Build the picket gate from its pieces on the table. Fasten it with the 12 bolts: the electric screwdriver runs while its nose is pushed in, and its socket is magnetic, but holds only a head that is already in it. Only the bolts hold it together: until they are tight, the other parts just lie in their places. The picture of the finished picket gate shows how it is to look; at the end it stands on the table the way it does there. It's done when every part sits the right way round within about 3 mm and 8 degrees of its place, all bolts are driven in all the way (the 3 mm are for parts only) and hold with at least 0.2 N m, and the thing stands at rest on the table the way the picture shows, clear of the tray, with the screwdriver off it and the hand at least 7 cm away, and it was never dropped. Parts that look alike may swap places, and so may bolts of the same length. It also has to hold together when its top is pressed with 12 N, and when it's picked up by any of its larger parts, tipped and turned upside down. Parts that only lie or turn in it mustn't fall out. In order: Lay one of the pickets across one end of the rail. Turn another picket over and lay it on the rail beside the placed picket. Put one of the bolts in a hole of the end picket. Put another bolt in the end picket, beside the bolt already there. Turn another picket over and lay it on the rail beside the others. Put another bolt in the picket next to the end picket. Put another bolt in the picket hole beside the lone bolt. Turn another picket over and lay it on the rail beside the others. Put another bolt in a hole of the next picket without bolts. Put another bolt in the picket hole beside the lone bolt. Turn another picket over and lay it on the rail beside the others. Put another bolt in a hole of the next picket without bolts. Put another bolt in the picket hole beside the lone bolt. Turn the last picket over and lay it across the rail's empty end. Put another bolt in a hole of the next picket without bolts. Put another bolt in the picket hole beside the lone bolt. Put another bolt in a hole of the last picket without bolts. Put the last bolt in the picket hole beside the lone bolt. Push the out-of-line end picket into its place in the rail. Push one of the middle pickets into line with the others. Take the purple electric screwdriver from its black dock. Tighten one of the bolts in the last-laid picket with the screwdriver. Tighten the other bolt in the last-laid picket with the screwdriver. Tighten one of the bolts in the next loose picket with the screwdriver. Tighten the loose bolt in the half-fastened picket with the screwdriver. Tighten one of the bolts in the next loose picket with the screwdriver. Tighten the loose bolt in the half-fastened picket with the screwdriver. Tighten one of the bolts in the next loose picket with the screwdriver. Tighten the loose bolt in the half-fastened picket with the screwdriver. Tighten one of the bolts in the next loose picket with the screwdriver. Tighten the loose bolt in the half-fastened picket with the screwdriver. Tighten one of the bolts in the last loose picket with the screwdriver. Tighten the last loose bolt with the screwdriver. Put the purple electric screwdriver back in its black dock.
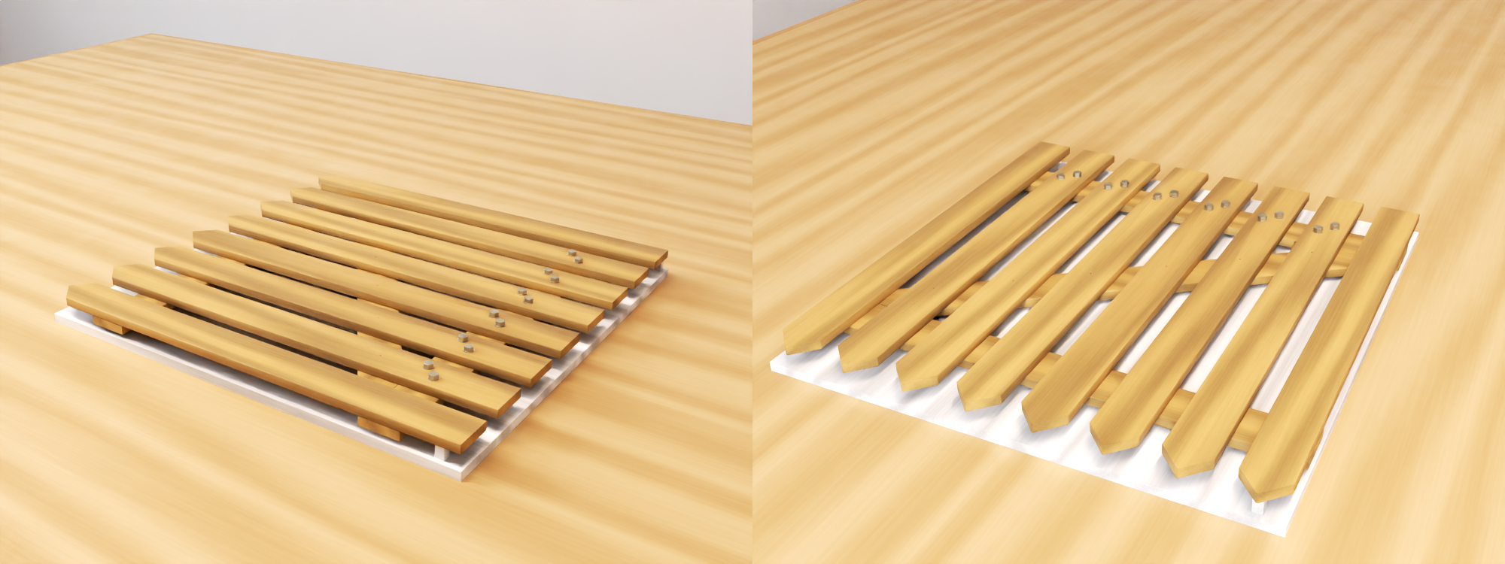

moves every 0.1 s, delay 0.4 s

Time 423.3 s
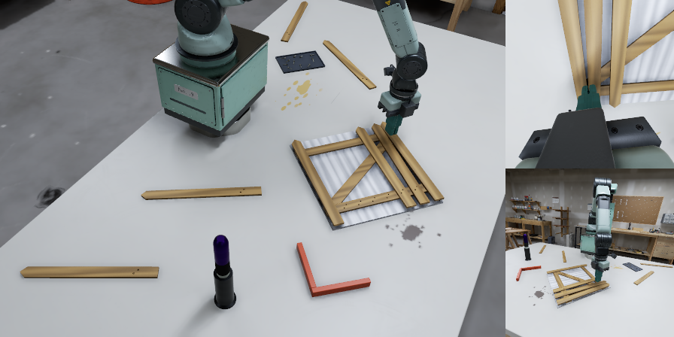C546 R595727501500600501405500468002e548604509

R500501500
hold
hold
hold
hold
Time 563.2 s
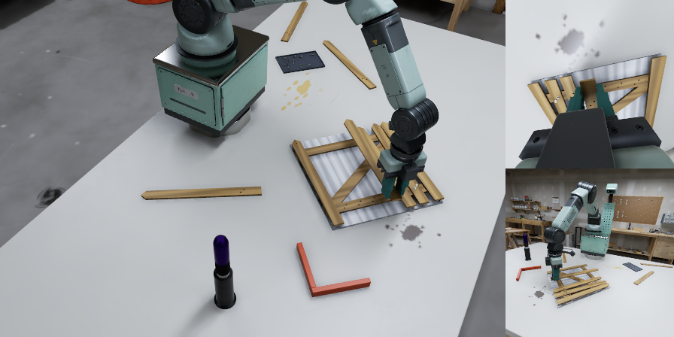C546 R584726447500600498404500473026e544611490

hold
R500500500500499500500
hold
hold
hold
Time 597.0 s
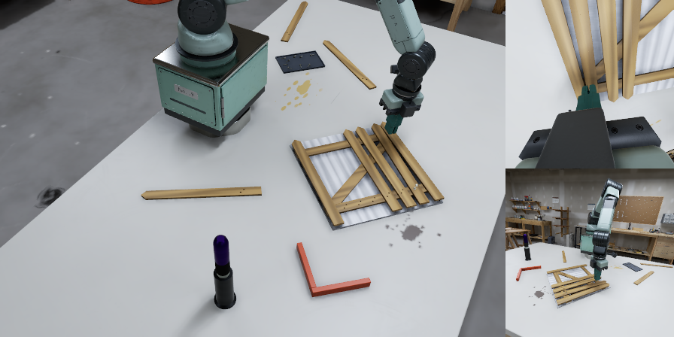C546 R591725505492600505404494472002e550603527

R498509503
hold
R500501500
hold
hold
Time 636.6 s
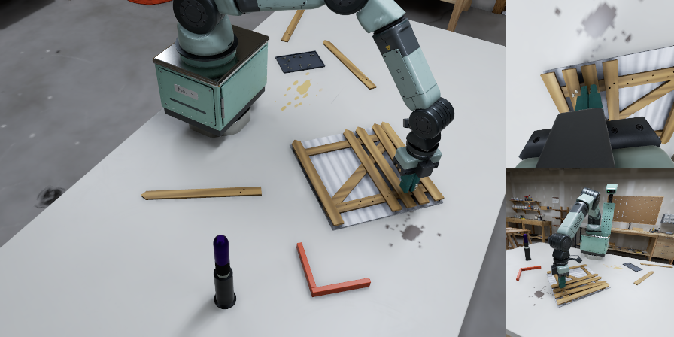C546 R594730455500600501404500472005e549617495

R500502500
R500503500
R500504500
R500504500
R500503500
R500503500
R500503500
R500504500
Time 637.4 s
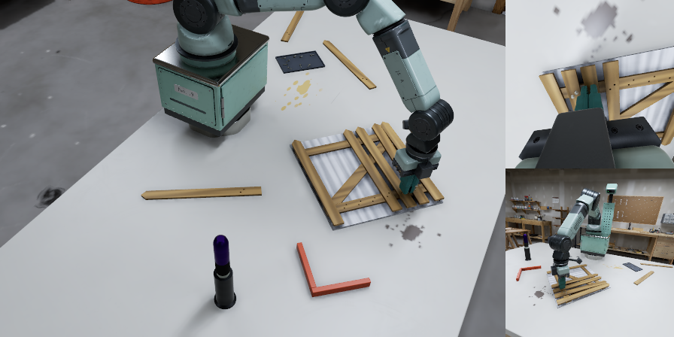C546 R594731455500600501404500472005e549618495

R500504500
hold
hold
hold
R499503500
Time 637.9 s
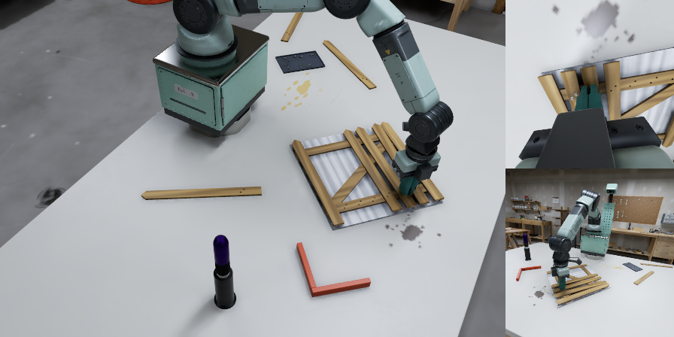C546 R594733455500600501404500472005e549620495

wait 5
Re498501494
hold
R499502500
R499501500
R499500500
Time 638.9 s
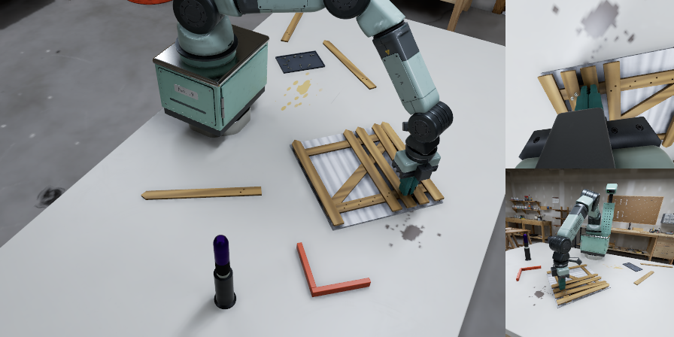C546 R594733455500600501404501472005e549619495

R500500500499499501514
R500500500500499501506
R500500500500500500500
hold
hold
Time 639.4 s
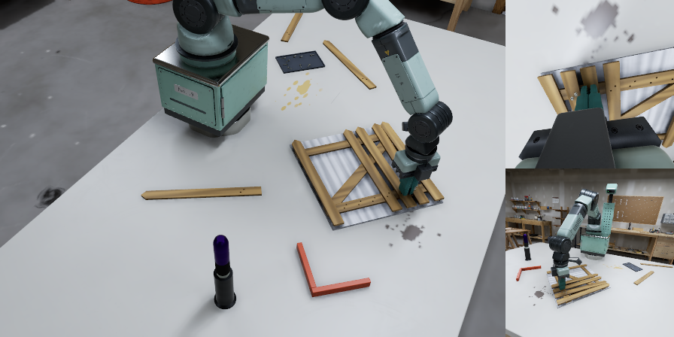C546 R594733455500600501404501472005e548619493

R500500500
hold
hold
hold
hold
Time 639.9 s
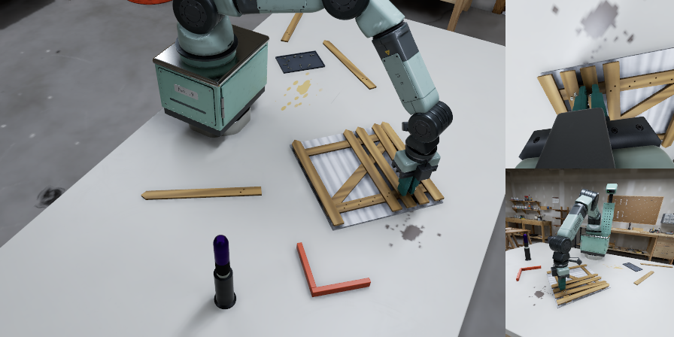C546 R594733455500600501404500472011e548619493

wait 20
R500499500
R500497500
R500493500
R500490500
R500488504
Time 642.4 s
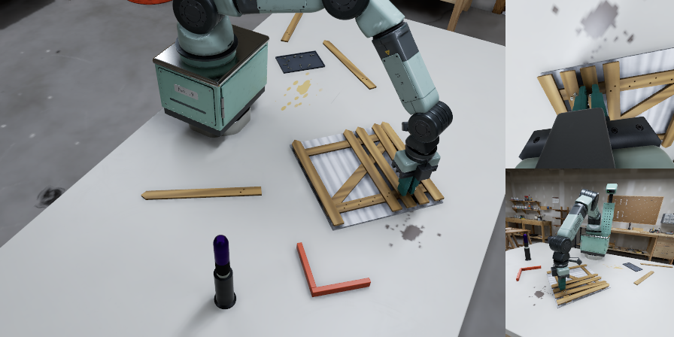C546 R594732455500600501404500472011e548619493

R500487510500501500500
R501488521500502500500
R501492530500503500500
R501495541500503500500
R499498548500504501500
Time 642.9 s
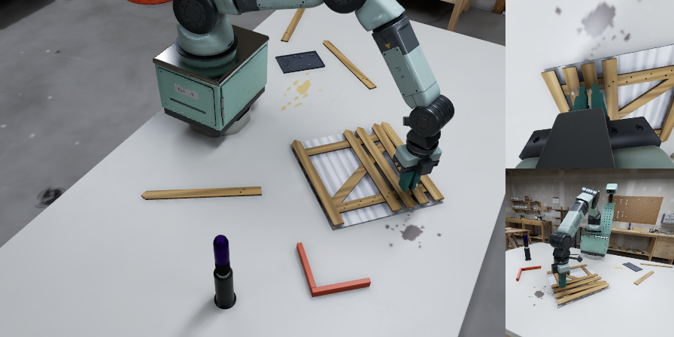C546 R594727457500600501404500472011e548614495

R499499552500505501500
R498498554500505500500
R495498554500505500500
R492498554500505500500
R489500555500505500500
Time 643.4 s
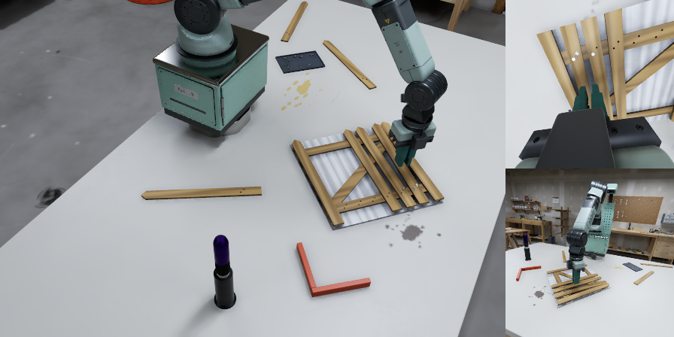C546 R594725478500600501402500479011e549606510

R487500553500506500500
R486500552500506501500
R486500551501506501500
R485500551501506500500
R485501552500506500500
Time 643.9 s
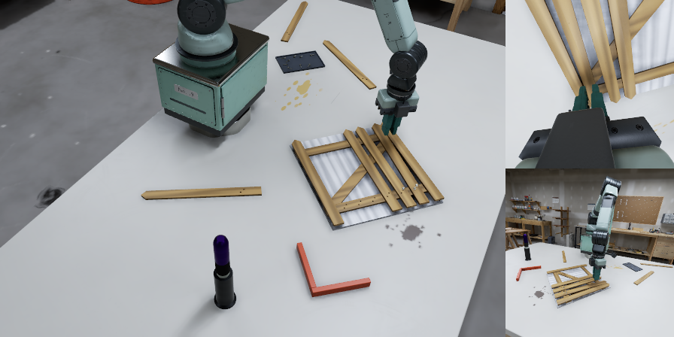C546 R590724504500600500401500487011e548600524

R484501550500505500500
R483501550500506500500
R481500548500506500500
R478500550500506501500
R477500549500506500500
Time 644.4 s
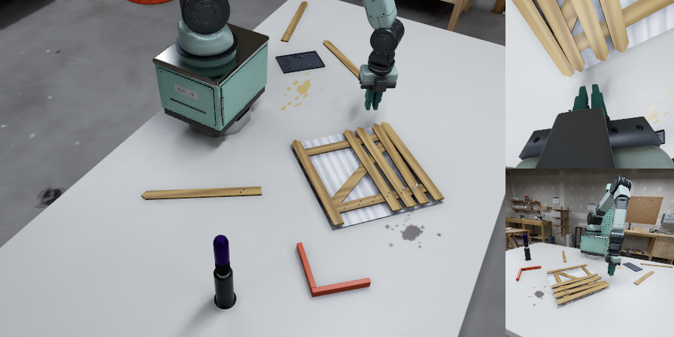C546 R582725534500600501400500499011e544595546

R477501550500507500500
R477500548500507500500
R476499547500507500500
R475499546500507500500
R475500545500507500500
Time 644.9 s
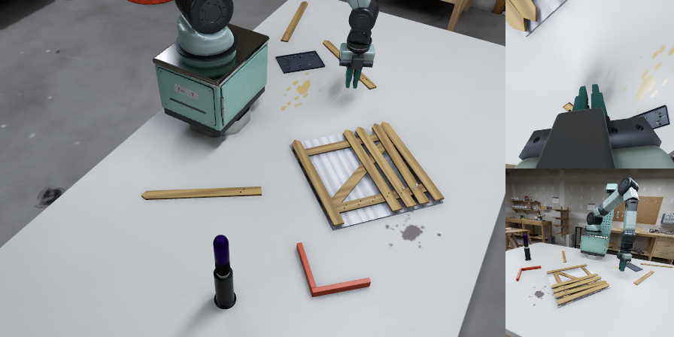C546 R570725560500600501401500511011e536592564

R475501545500507500500
R475503543500506501500
R474504543500506500500
R473503542500507500500
R473505539500507500500
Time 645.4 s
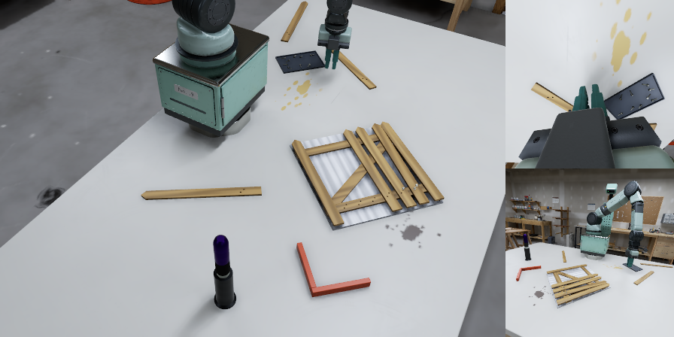C546 R559724582500600500403500523011e525592579

R474508535500506500500
R478511528500504500500
R485512519500503500500
R492511509
R497508503
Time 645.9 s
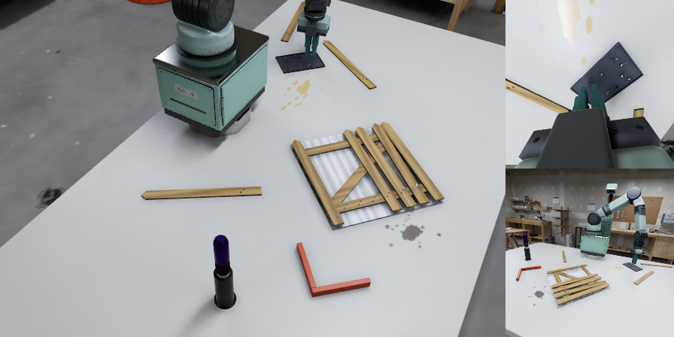C546 R543727605500600500406500535011e508596597

R500504500
R500502500
hold
hold
hold
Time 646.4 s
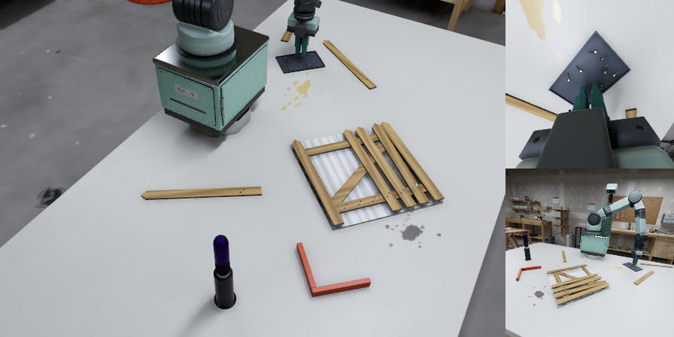C546 R539732610500600500407500538011e505599601

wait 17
R500502502
R500505504500499500500
R500509505500498500500
R500512505
R500511503
R500508501
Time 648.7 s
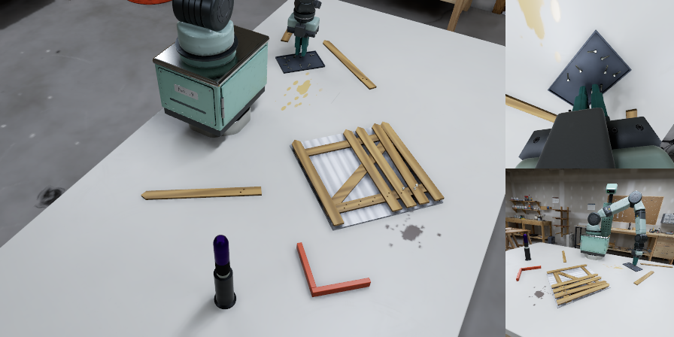C546 R539733611500600500407500537011e506600601

R500504500
hold
R500500500
hold
hold
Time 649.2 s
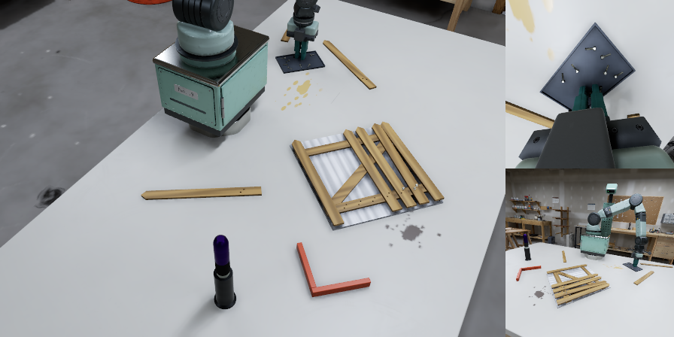C546 R539738612500600500407500536011e507604603

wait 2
R500501500
hold
R500501500
R500501500500500500496
hold
R500501500
hold
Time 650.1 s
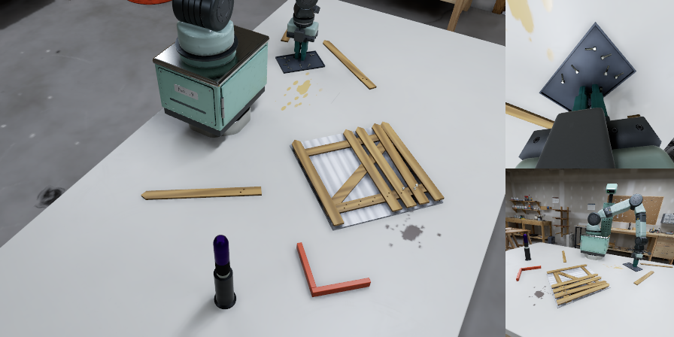C546 R539738612500600500407500536011e508605603

hold
R500501500
hold
hold
R500502500
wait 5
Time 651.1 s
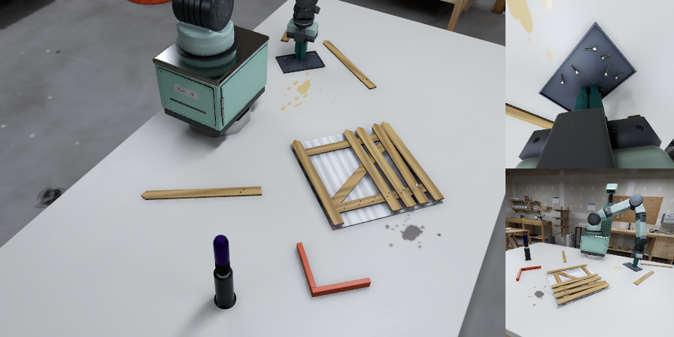C546 R539738612500600500407500536006e508605603

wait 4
R500501500
R500499500
R500495500
R500491501
R502488500500499500500
R505486497500498500500
R511485492500497500500
R518485487500496500500
R526487482500494500500
R533488476500492500500
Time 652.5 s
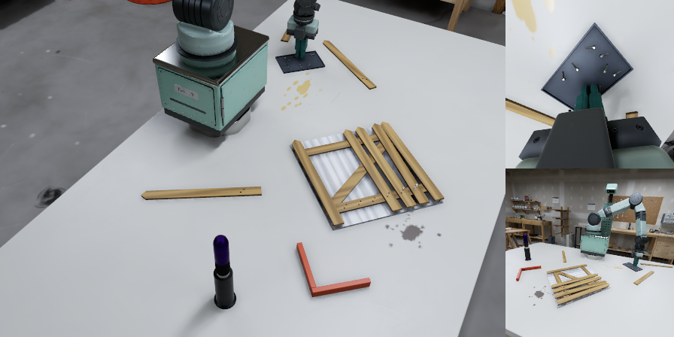C546 R540734612500600500406500535006e506601602

R536489471500491500500
R536491469500491500500
R535493466500491500500
R533496466500491500500
R533498464500491500500
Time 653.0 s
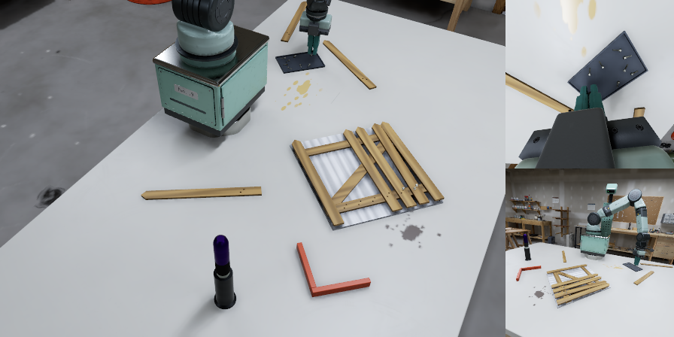C546 R552727603500600500403500525006e515597593

R531500464500491500500
R530500462500491500500
R527501459500491500500
R526500457501491500500
R524499457501490500500
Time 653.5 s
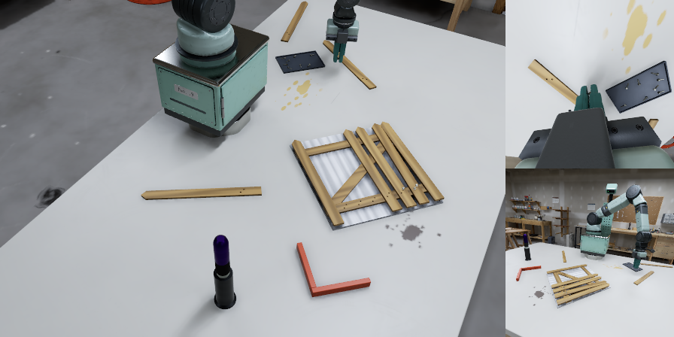C546 R570725585500600500400500508006e528597580

R524498454500490500500
R521500453500491500500
R519501453500491499500
R517501452500491500500
R516500450500491500500
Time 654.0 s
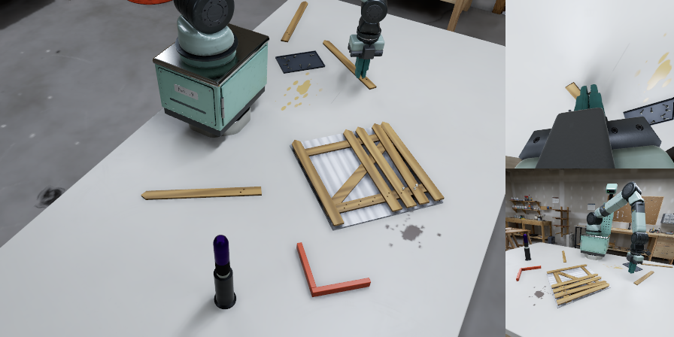C546 R584724563500600501400500491006e540598564

R513501451500491500500
R511502451500491499500
R508503451500492500500
R505504451500492500500
R504504451500492500500
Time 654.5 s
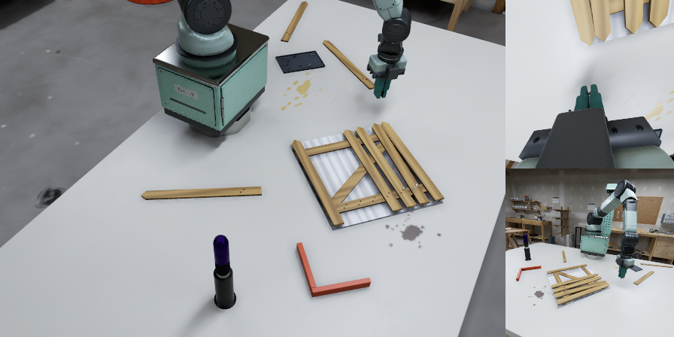C546 R593725540499600501403500476006e546600549

R502504452500492500500
R500506457500493500500
R499509467500494500500
R499510478500496499500
R499509487
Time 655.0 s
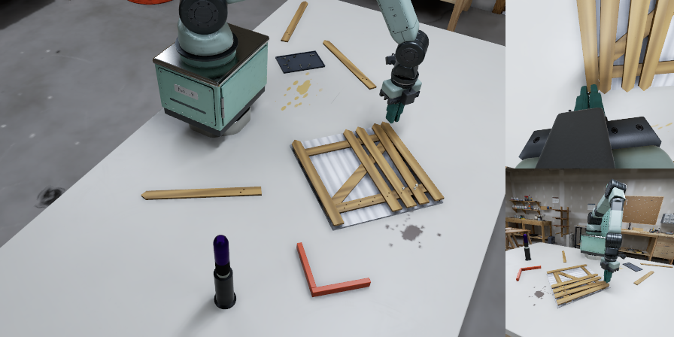C546 R597726511499600501409500460006e550604526

R499508494
R500505500
hold
R500500500
hold
